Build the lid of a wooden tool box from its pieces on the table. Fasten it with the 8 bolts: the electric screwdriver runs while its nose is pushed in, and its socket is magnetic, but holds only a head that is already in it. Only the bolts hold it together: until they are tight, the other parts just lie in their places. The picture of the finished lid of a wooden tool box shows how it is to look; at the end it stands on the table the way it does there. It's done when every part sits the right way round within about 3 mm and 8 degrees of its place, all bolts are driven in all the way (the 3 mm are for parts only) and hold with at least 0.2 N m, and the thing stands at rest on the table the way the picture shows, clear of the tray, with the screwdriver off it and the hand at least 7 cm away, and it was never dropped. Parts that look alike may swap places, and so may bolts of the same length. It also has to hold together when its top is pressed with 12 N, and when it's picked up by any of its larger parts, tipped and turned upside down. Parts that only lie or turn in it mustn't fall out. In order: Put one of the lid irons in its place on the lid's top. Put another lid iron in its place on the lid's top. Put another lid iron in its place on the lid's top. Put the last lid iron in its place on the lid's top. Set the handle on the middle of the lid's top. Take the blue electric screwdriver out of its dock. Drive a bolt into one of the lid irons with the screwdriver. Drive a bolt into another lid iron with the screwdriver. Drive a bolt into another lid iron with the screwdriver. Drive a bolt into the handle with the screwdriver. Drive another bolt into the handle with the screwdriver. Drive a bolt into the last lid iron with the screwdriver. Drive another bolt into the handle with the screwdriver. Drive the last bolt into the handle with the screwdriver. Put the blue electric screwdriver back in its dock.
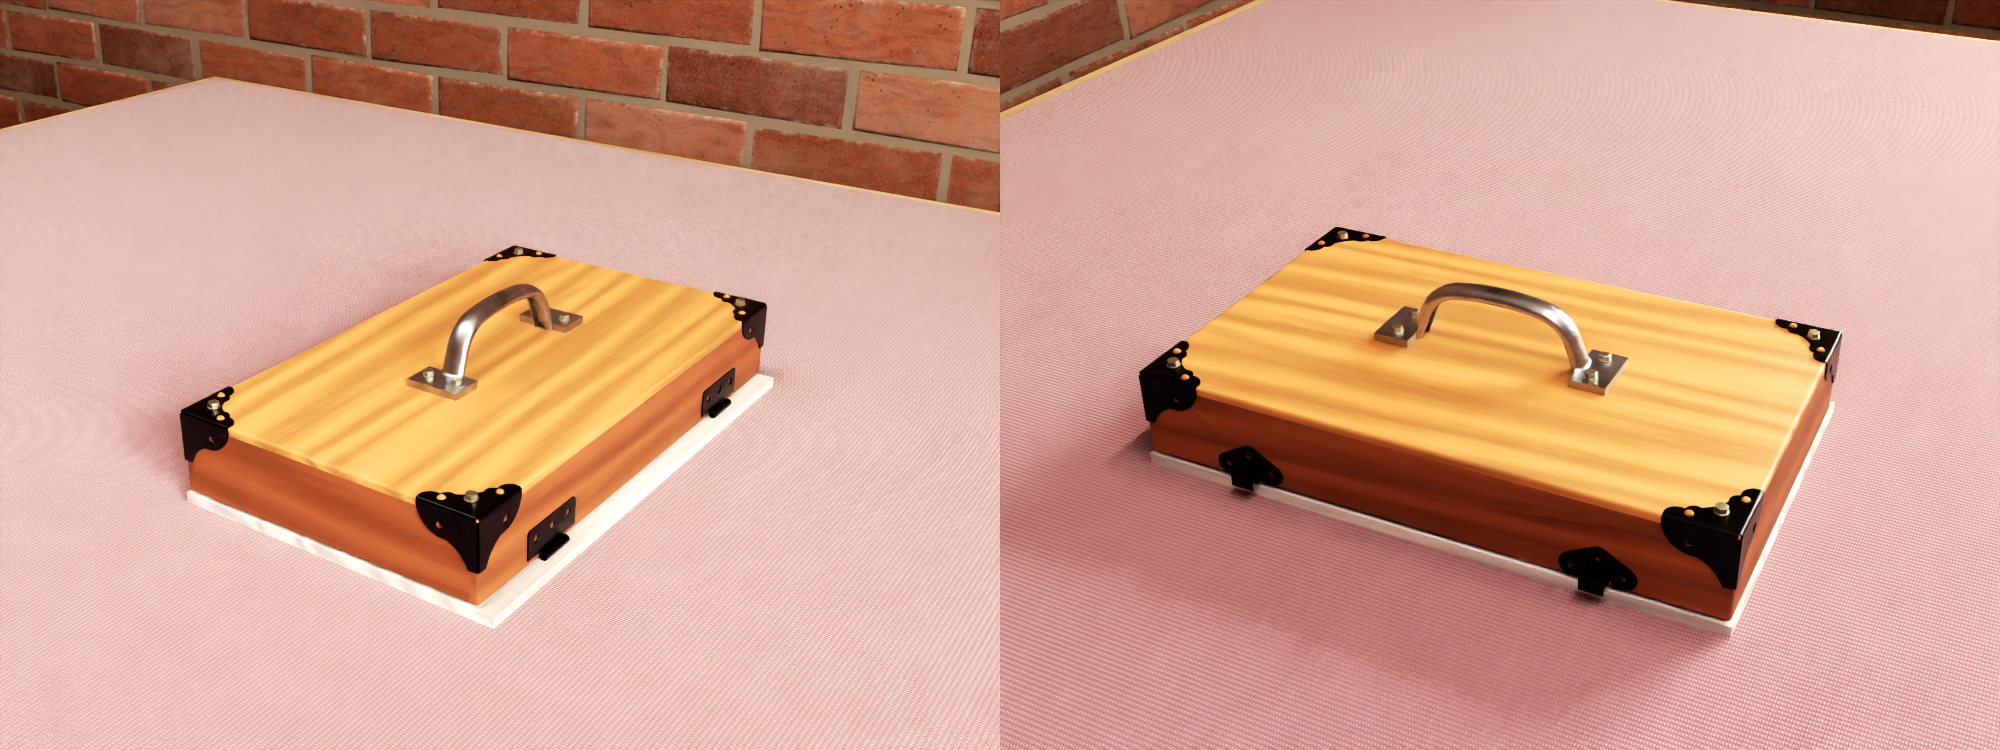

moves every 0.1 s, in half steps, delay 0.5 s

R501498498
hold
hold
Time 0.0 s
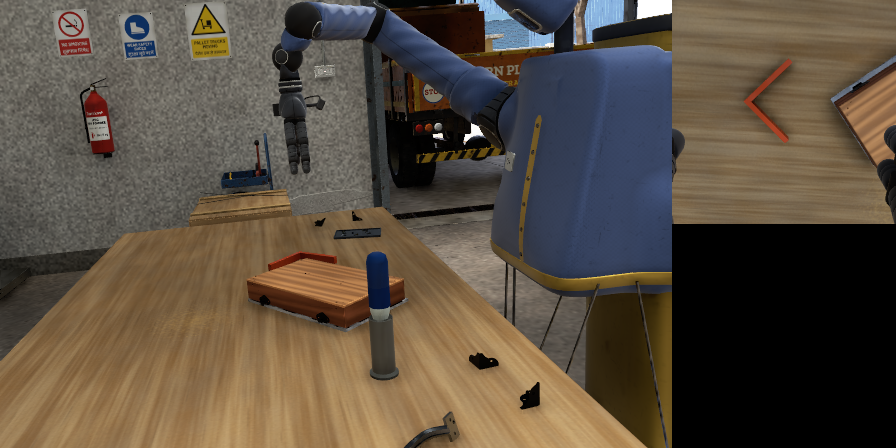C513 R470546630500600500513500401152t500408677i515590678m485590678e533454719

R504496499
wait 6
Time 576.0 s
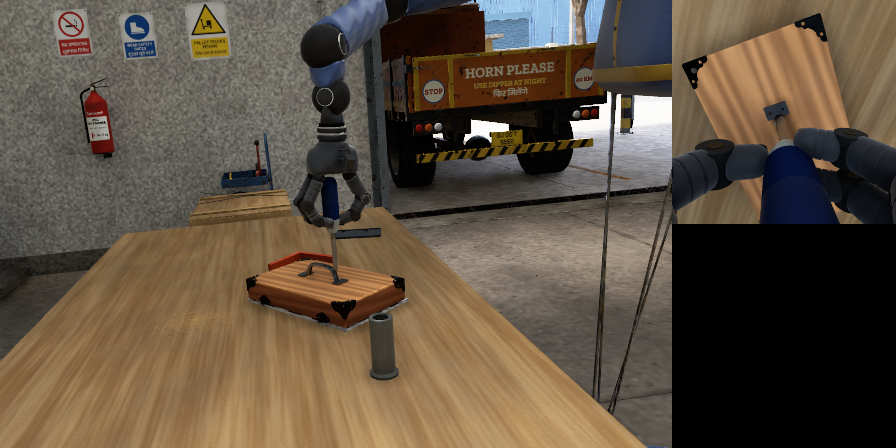C513 R493571549494600501408495461018t500479657i515516659m485522659e537448642

hold
hold
hold
hold
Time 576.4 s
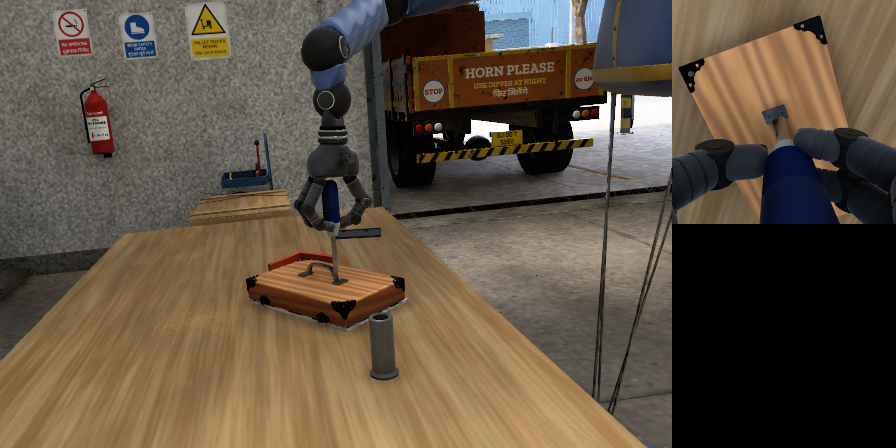C513 R493573548494600501408494461018t500479657i515516659m485522659e537450641

Rm500483491
hold
hold
hold
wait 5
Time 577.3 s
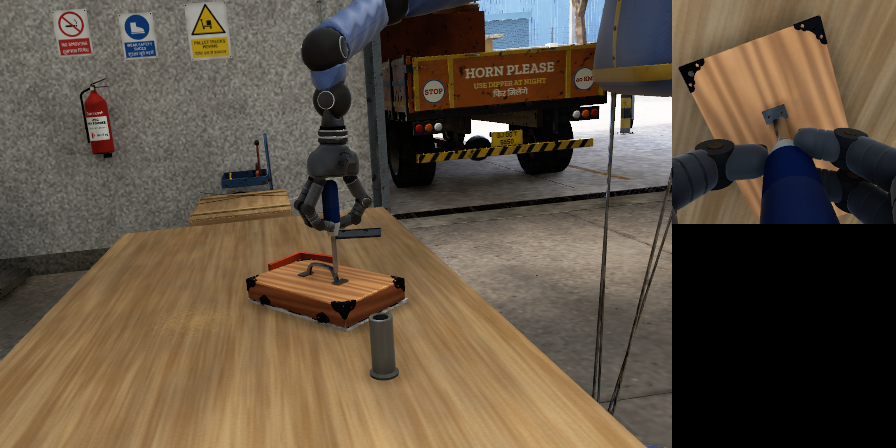C513 R493573548494600500408494461018t500479657i515516659m485522659e537450641

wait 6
R501496498
R501498496
R502502491
R502506491
R503506495
hold
hold
hold
hold
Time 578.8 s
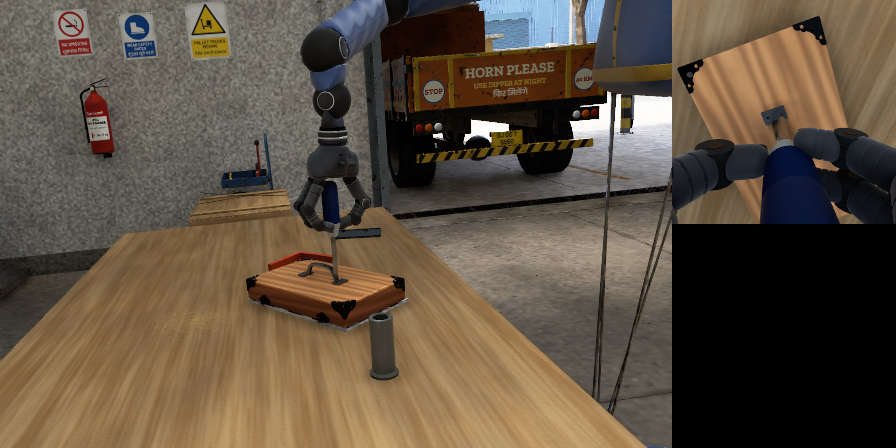C513 R493573547494600500408494461018t500479657i515516659m485522659e537450640

hold
hold
hold
hold
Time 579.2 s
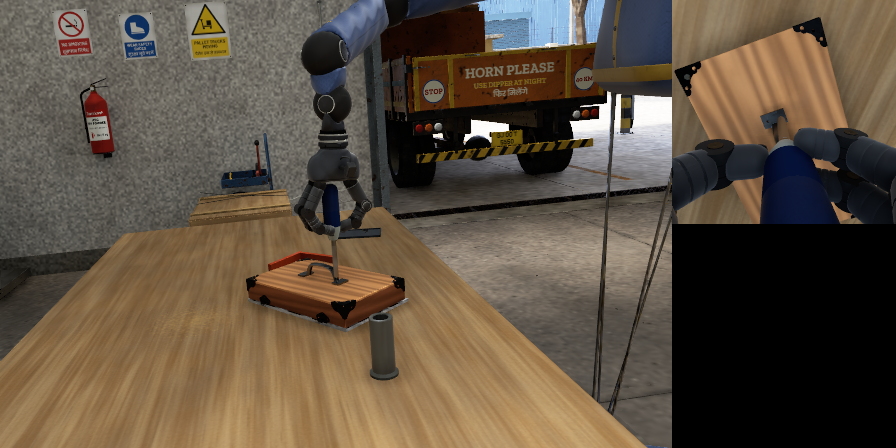C513 R493574547494600500408494461018t500479657i515516659m485522659e537451640

hold
R501496498
R501496496
R501498496
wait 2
R501496498
hold
R503498497
hold
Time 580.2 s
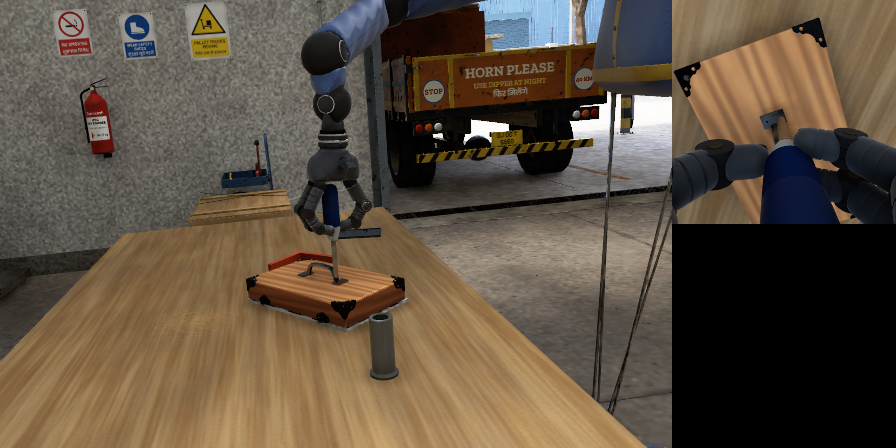C513 R493575547494600500408494461018t500479657i515516659m485522659e537451639

R504498499
hold
hold
R502496500
R500498500
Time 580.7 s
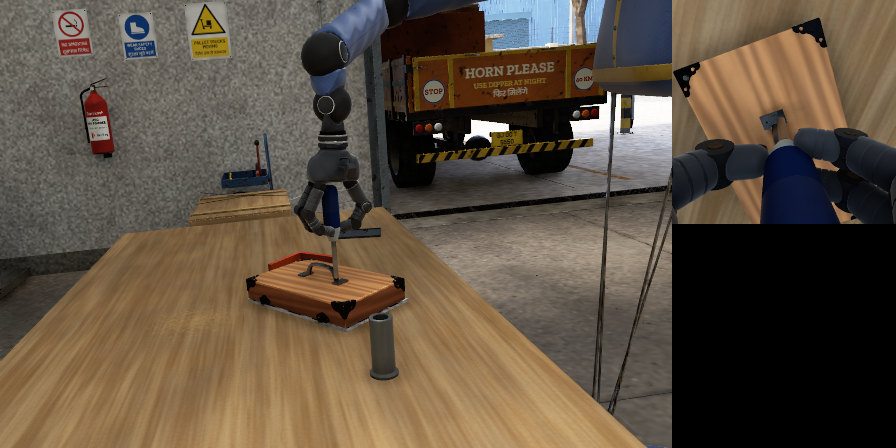C513 R493575547494600500408494461018t500479657i515516659m485522659e537451639

Ri500494497
R499498496
hold
R501496496
R503496495
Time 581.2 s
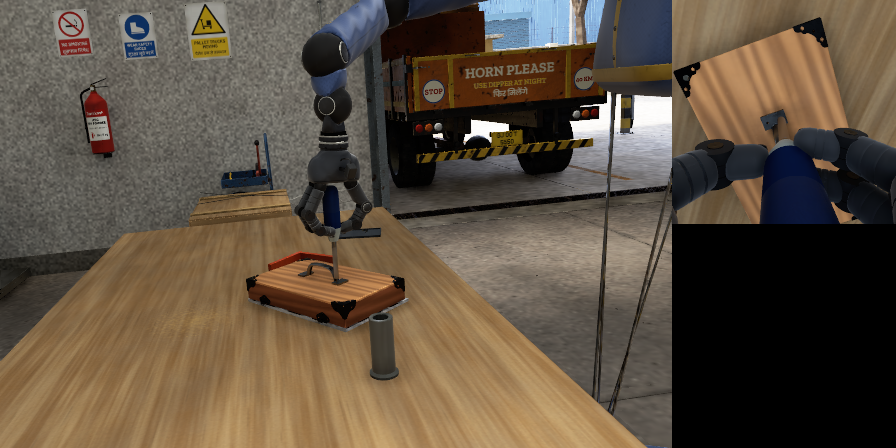C513 R493575547494600500408494461018t500479657i515516659m485522659e537452640

hold
R505498497
hold
R504498501
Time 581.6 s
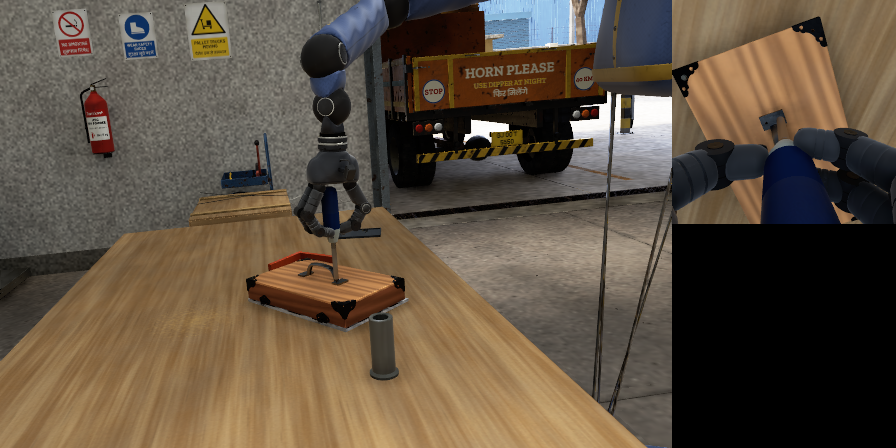C513 R492576547494600500408495461018t500479657i515516659m485522659e537452639

hold
R502496501
R500496502
R498496500
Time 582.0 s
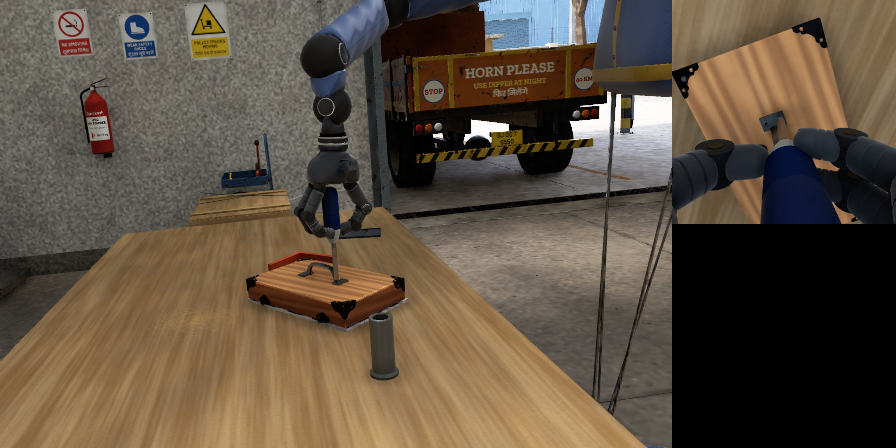C513 R493576546494600501408494461018t500479657i515516659m485522659e537452639

R498498499
R499498496
R499498494
R501496496
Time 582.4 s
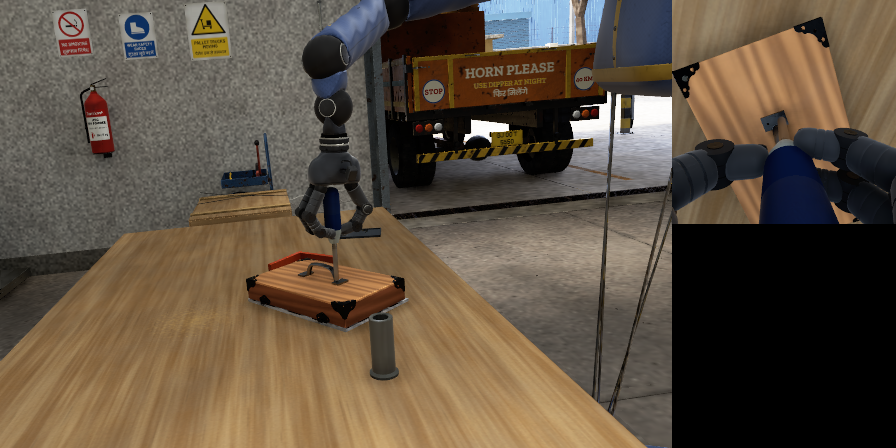C513 R493576547494600500408494461018t500479657i515516659m485522659e537452640

R505496497
hold
hold
hold
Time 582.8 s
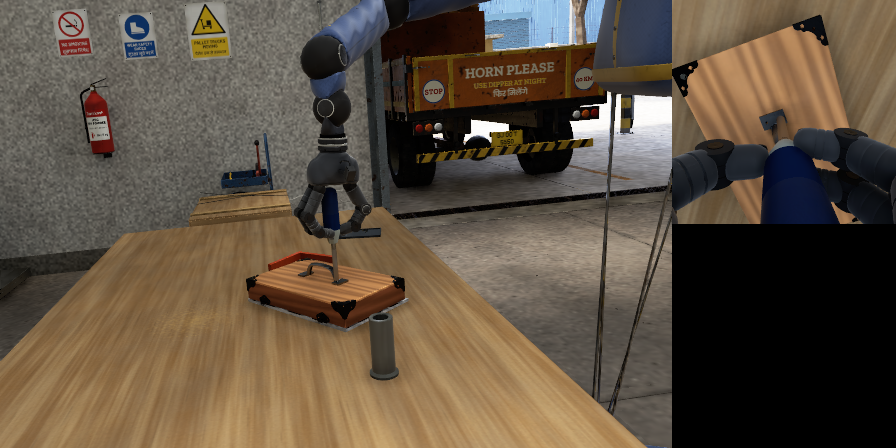C513 R492576547494600500408494461017t500479657i515516659m485522659e537452640

hold
hold
hold
R501498498
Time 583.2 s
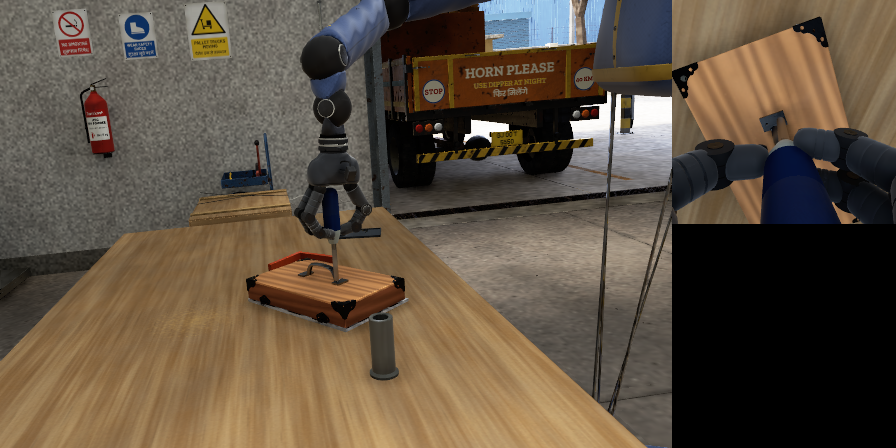C513 R493576547494600500408494461017t500479657i515516659m485522659e537453639

R501500498
hold
hold
Rm500483492
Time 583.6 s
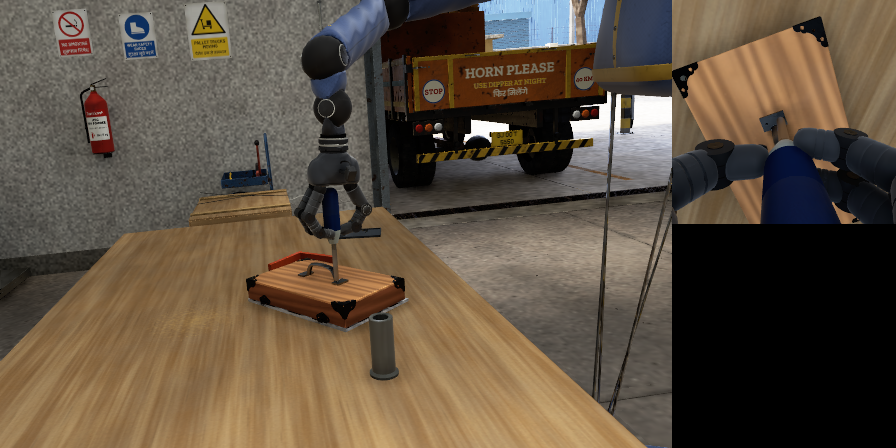C513 R493576547494600500408494461017t500479657i515516659m485522659e537453639

hold
hold
hold
hold
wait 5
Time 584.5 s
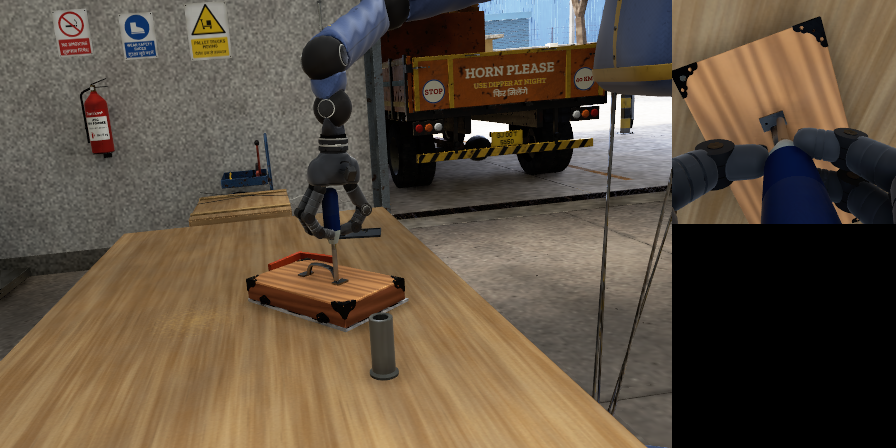C513 R493576547494600501408494461017t500479657i515516659m485522659e537453639

hold
R502500500
R502504500
hold
R503506497
R503506497
hold
R502504500
hold
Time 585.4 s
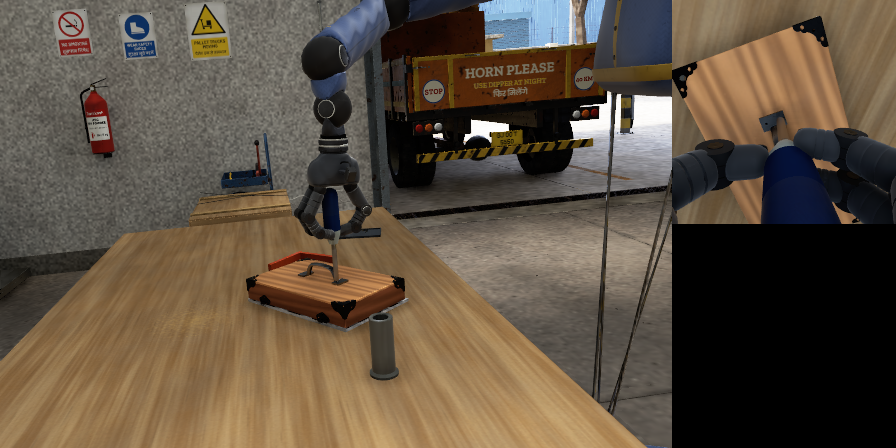C513 R493577547494600500408494461017t500479657i515516659m485522659e537453639

hold
hold
hold
hold
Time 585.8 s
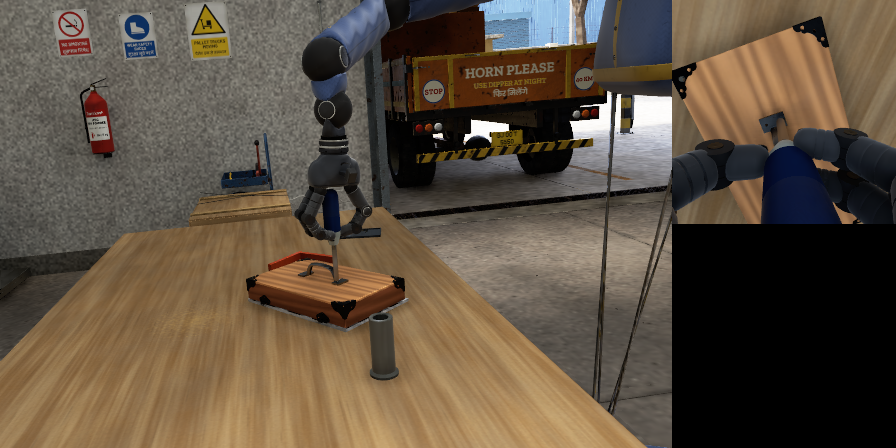C513 R493577547493600501408494461017t500479657i515516659m485522659e537453639

R502504500
hold
hold
R501506498
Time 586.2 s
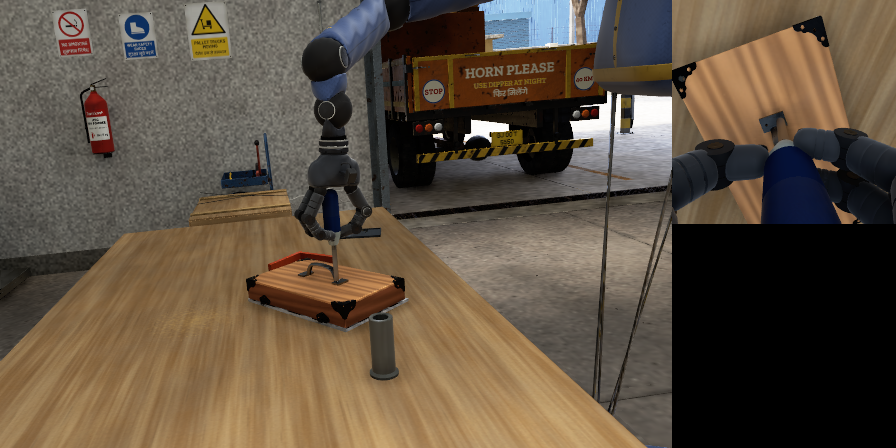C513 R493577547493600500408494461017t500479657i515516659m485522659e537453639

hold
hold
hold
hold
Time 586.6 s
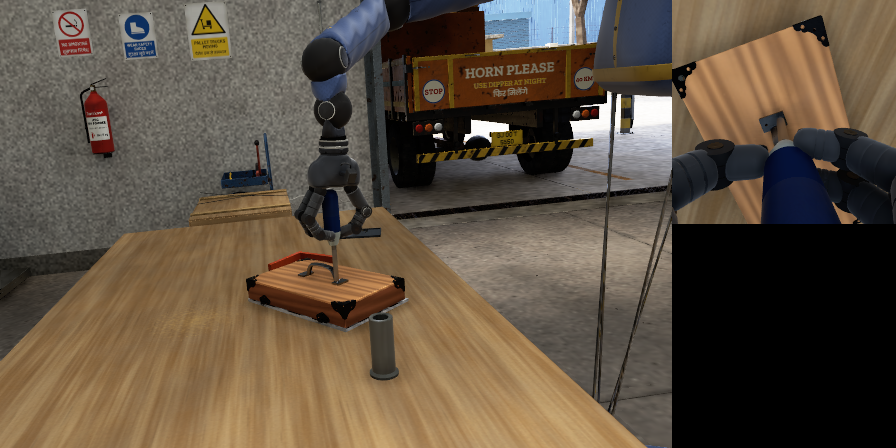C513 R493577547493600500408494461017t500479657i515516659m485522659e537453639

hold
hold
hold
hold
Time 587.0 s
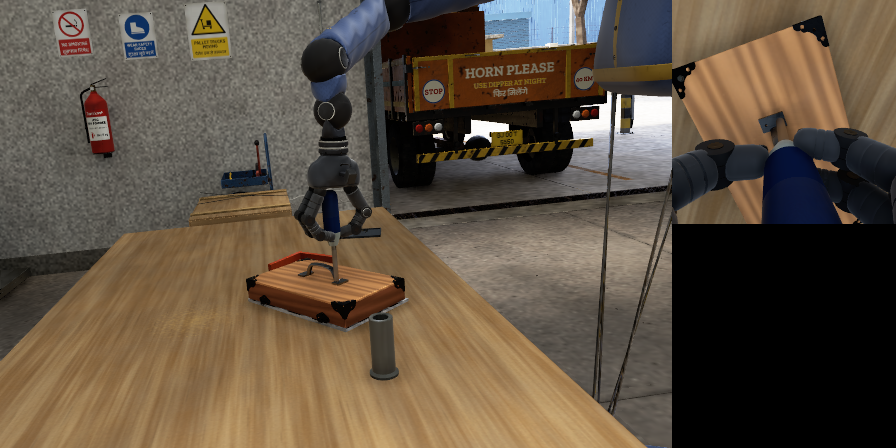C513 R492578547493600500408494461017t500479656i515516659m485522659e537454639

hold
R504504499
hold
hold
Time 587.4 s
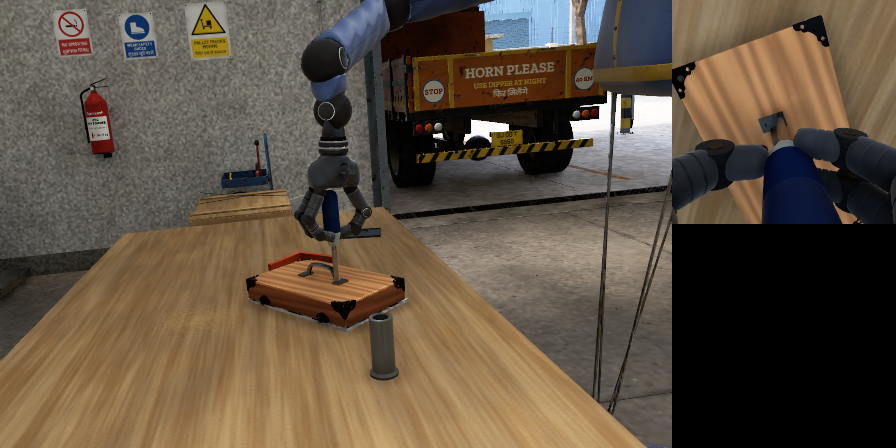C513 R492578547493600500408494461017t500479656i515516659m485522659e537454639

hold
hold
hold
hold
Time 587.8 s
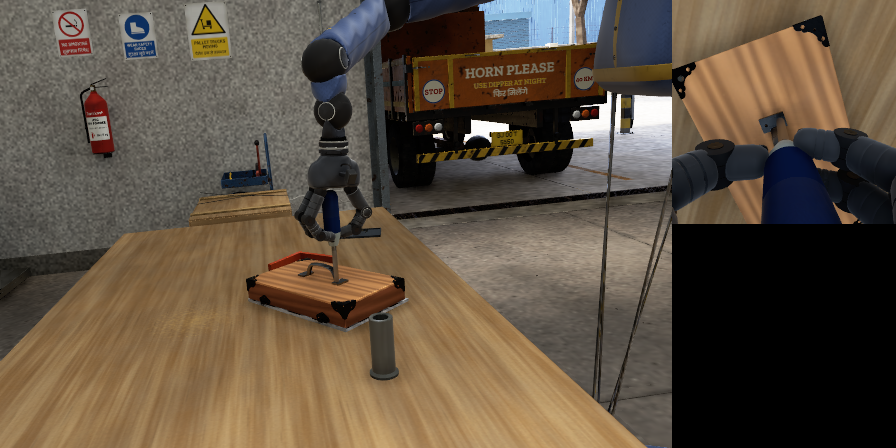C513 R493578547493600500408494461017t500479656i515516659m485522659e537454639

hold
R503504497
Rt500513494
hold
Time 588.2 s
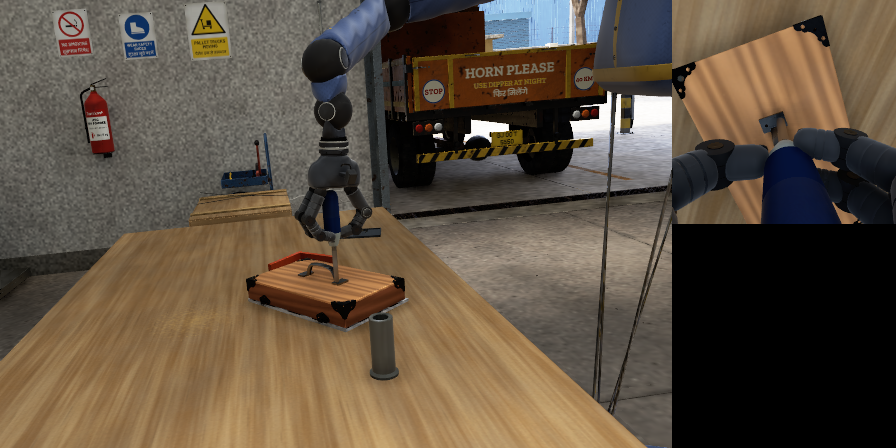C513 R493578547493600500408494461017t500479656i515516659m485522659e537454639

R502504500
Ri500494497
R502504500500500500500
hold
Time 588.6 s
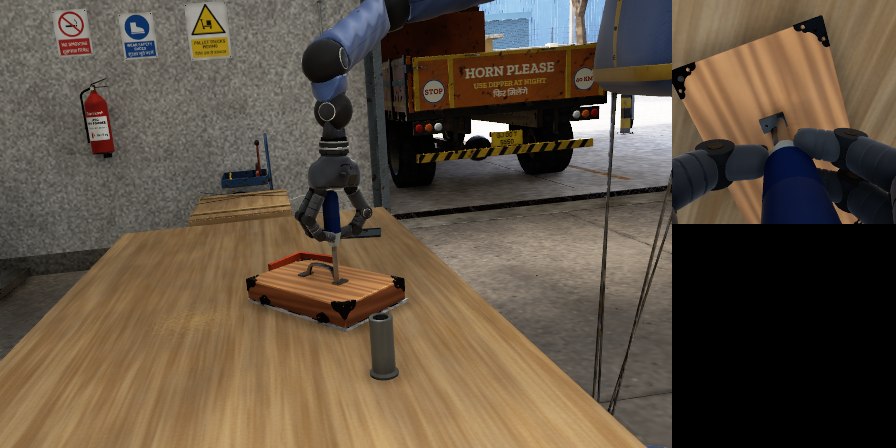C513 R493578547493600500408494461017t500479656i515516659m485522659e537454639

hold
hold
R501504498
hold
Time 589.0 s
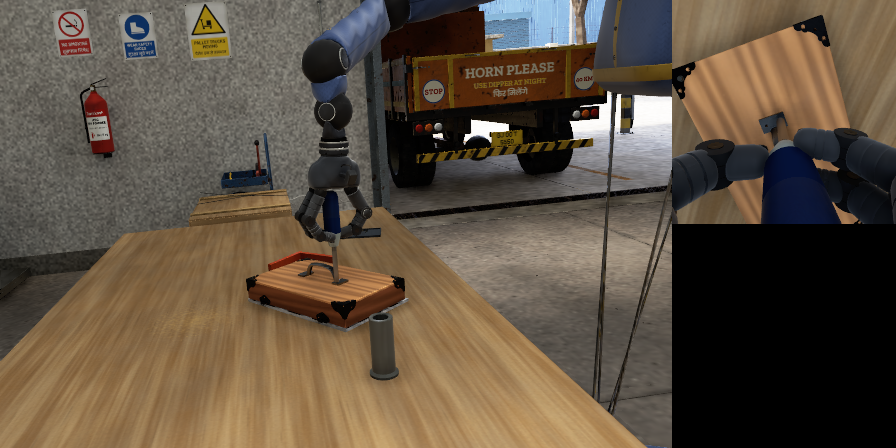C513 R493578547493600500408494461017t500479657i515516659m485522659e537454639

hold
hold
R503504497
hold
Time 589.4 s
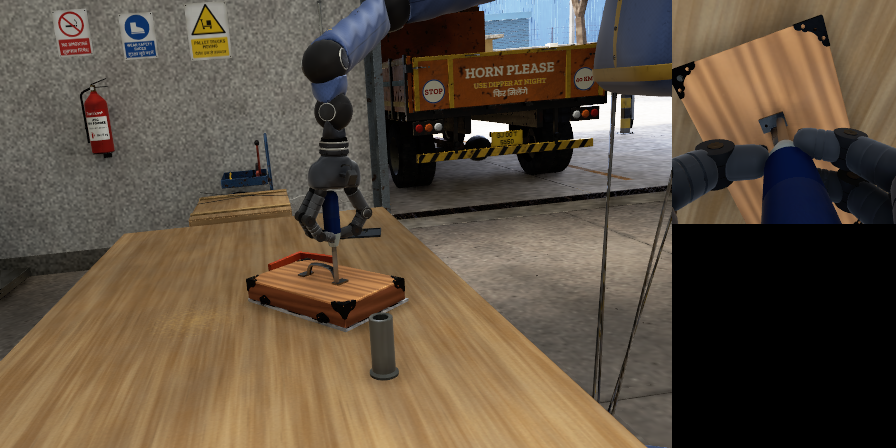C513 R493578547493600500408494461017t500479656i515516659m485522659e537454639

hold
hold
hold
hold
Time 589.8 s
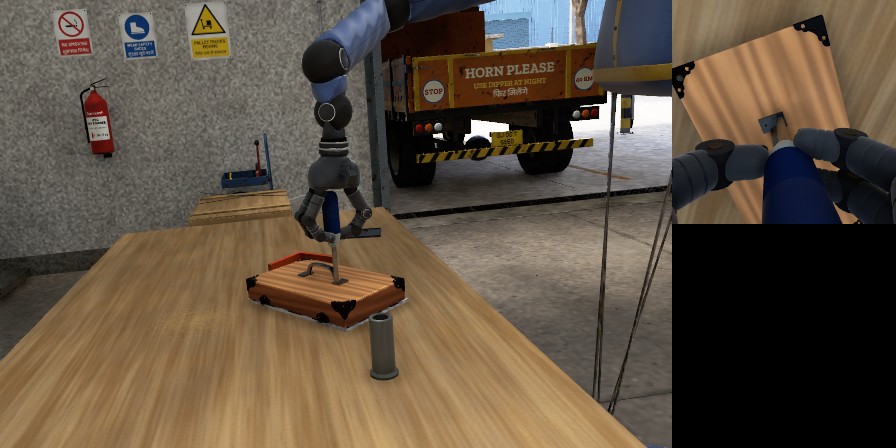C513 R493578547493600500408494461017t500479656i515516659m485522659e537454639

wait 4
R502502500
R502500500
R503496497
R503494497
R511494493504500507500
R520496487510500518500
R527498483517500527500
R530502481517500531500
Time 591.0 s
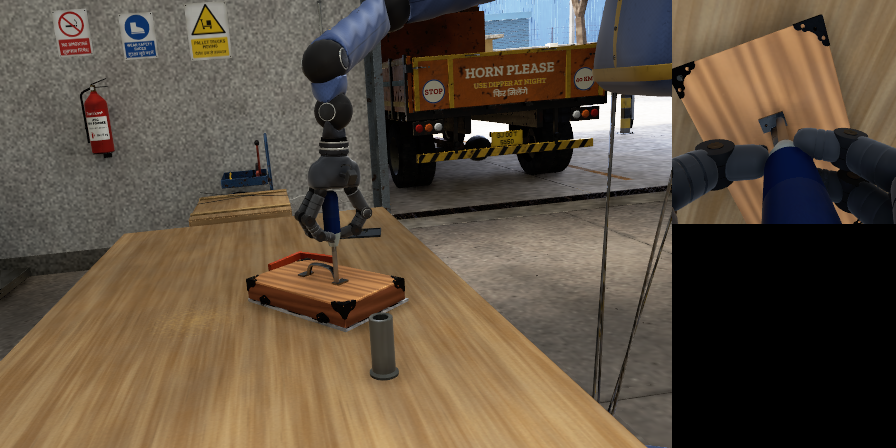C513 R493578547493600500408494461017t500479656i515516659m485522659e537454639

R532504478518500533500e489496437
R532506480518500533500e487484419
R527502482514500525500t500512494e488474423
R518496488509500514500e493472442
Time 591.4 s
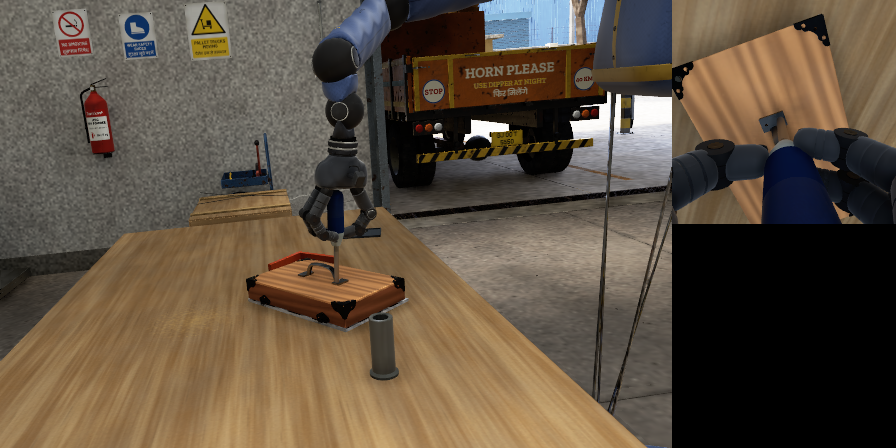C513 R495578546485599505409488461017t500479657i515516659m485522659e537453638

R511486493506500507500
R507478496m500483491
R506474499
R504474499
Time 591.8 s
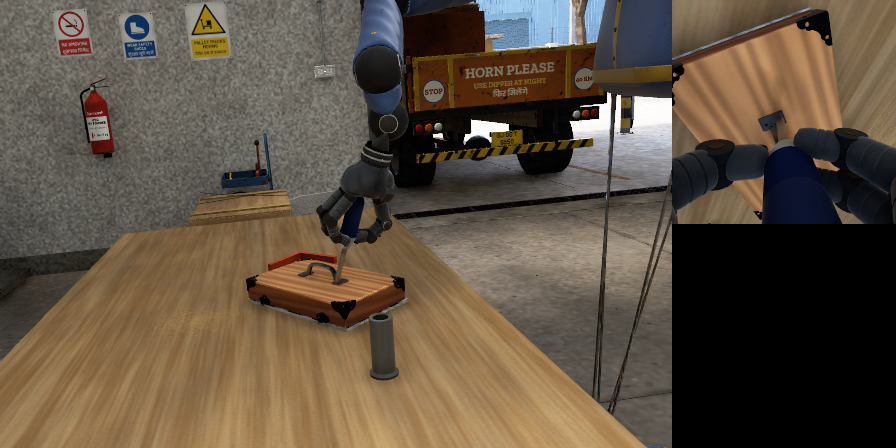C513 R500579543463591517414472458017t500479657i515516659m485522659e534451625

R503482497
hold
R501496498
hold
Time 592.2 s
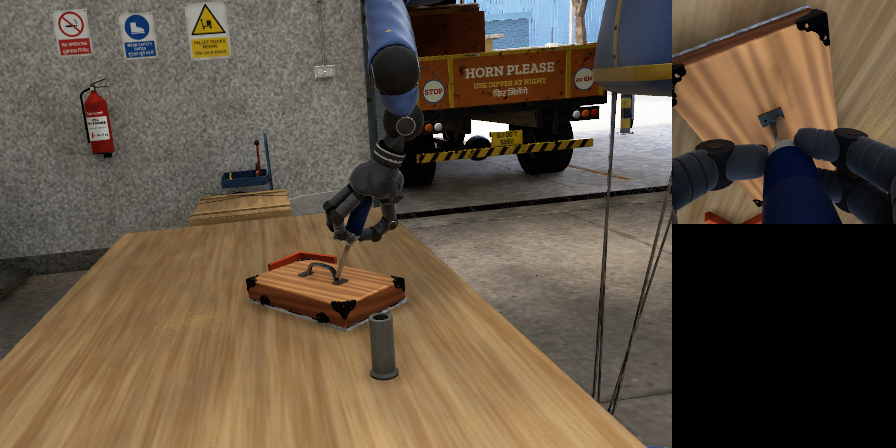C513 R502577542458589519415469457017t500479657i515516659m485522659e533446618

hold
hold
hold
hold
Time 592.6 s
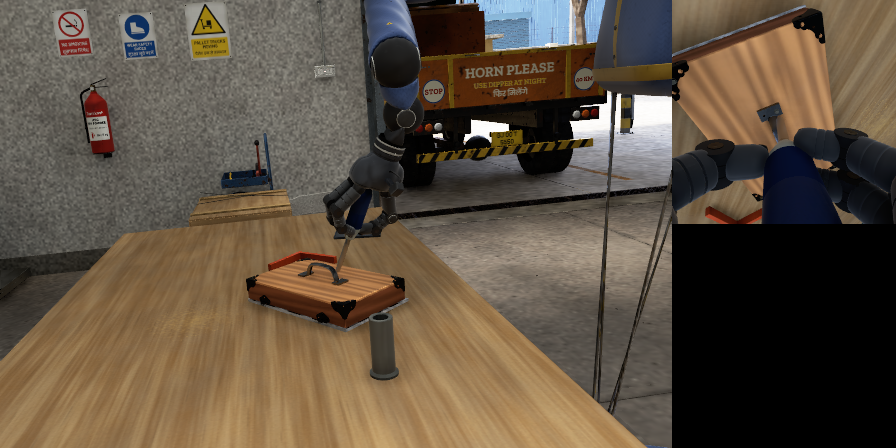C513 R502574542458589519415469457017t500479657i515516659m485522659e533444618

hold
hold
hold
hold
Ri500493496
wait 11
Rt500512495
hold
hold
hold
Rt500513494
hold
hold
hold
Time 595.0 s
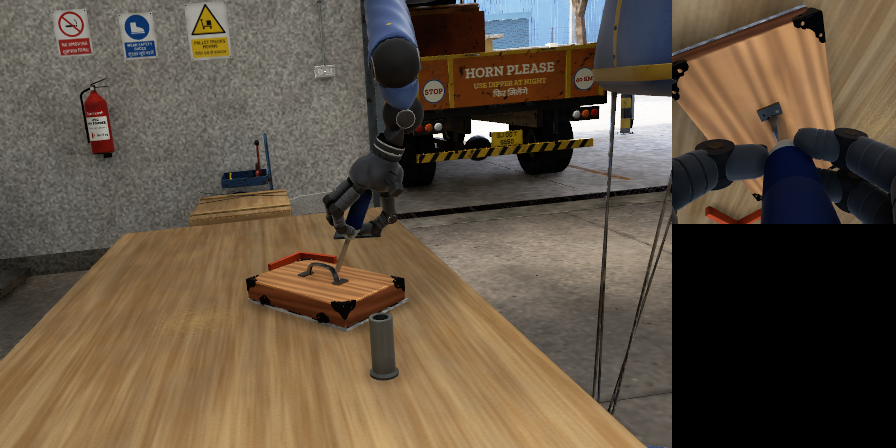C513 R502574542458589520415469457018t500479657i515516659m485522659e533444618

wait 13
Re500494498
R502488501e498482499
R504480509e497466503
R507468523498502499500e497448515
R507456537496506499500
R509454557495510497500e505460567
R508452570493512497500
R508462580491514498500
